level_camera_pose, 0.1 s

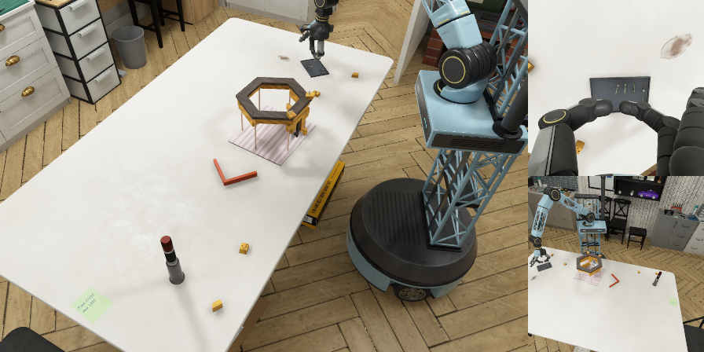R 243 1069 1789, -10 99 1, -24 -3 97, 9, tips 0 -17 158, 30 123 159, 0 15 161, -30 123 158. Base. Camera 1154, 0 73 68, 100 0 0
R561767697490599501476497597009t500500500i500500500m500500500r500500500 B500500500

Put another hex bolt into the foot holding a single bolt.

R561774698498600504480496598010i500503497m500501500r500502498
